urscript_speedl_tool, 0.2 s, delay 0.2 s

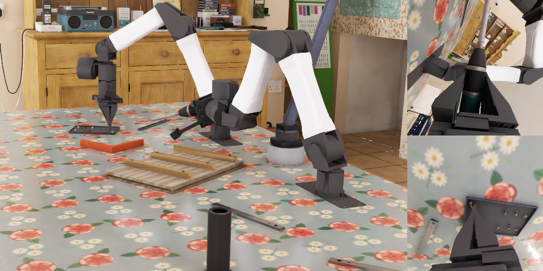R -289 450 2075, -1 100 0, -95 -1 -31, 0. L -19 359 1911, -22 1 98, -34 -94 -6, 34. Camera 473, 0 22 98, 100 -2 0

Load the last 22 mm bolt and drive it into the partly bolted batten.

speedl(in_tool([-0.006, 0.002, -0.004, -0.01, -0.01, -0.10]), a=5) # right
rq_move(204) # right
speedl(in_tool([0.000, 0.000, 0.000, 0.00, 0.00, 0.00]), a=5) # left
rq_move(172) # left
